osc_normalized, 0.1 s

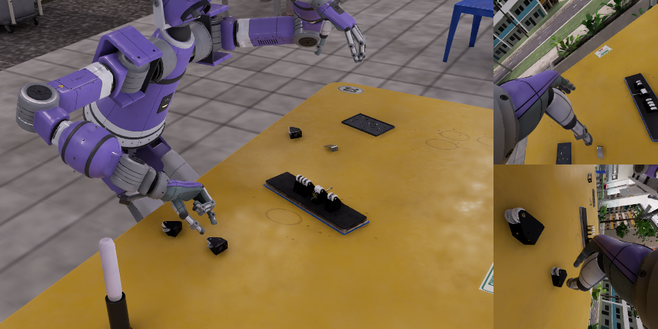R 483 -403 62, 71 -5 -71, 7 100 -1, 16, tips 15 25 125, 15 69 125, 7 43 74, -10 40 66. L 572 108 341, 0 0 -100, -100 0 0, 96, tips 15 12 123, 21 -106 124, 4 -106 125, -13 -107 122. Base. Camera 1266 -1398 905, -49 73 -48, 84 54 -3

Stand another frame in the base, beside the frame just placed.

[0.000, 0.001, -0.025, 0.000, 0.000, 0.014, 0.65, 0.000, 0.000, 0.000, 0.000, 0.000, 0.000, 0.000, 0.000, 0.000, 0.000, 0.000, 0.000, 0.000, 0.000, 0.000, 0.000, 0.000, 0.000, -1.00, 0.000, 0.000, 0.000, 0.000, 0.000, 0.000, 0.000, 0.000, 0.000, 0.000, 0.000, 0.000, 0.000, 0.000, 0.000]
